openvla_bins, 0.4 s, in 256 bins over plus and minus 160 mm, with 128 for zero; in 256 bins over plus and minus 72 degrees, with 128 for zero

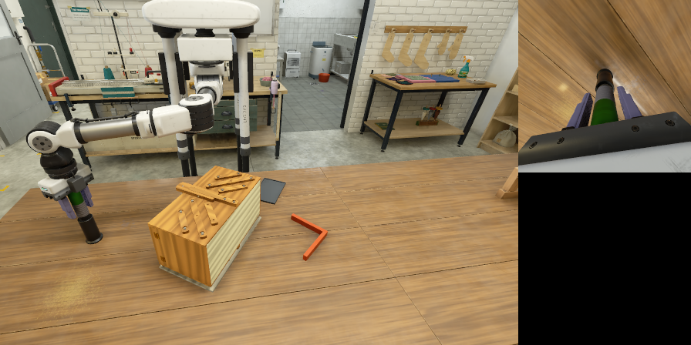R -514 103 749, -2 84 54, 36 -50 79, 46. Base. Camera 1380, 2 -84 -54

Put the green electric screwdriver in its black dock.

128 116 120 128 128 128 106 128 128 128
